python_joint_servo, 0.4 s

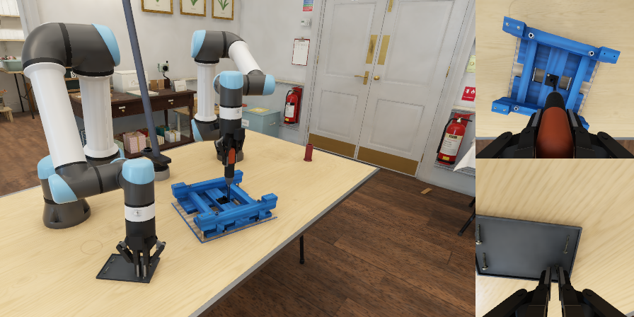R joints -10 11 136 155 96 35, 500 -381 31, 11 -12 -99, 70 71 -1, 10. L joints 33 7 101 110 90 33, 434 24 221, 1 0 -100, 0 100 0, 36. Camera 1106 -685 624, -62 69 -38, 73 68 4
right.servo_j([-0.166, 0.190, 2.368, 2.697, 1.670, 0.605])
right.gripper.move(0.010)
left.servo_j([0.570, 0.125, 1.770, 1.911, 1.578, 0.570])
left.gripper.move(0.036)

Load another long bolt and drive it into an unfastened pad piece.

right.servo_j([-0.222, 0.204, 2.285, 2.497, 1.576, 0.506])
left.servo_j([0.569, 0.127, 1.780, 1.921, 1.575, 0.568])
left.gripper.move(0.001)
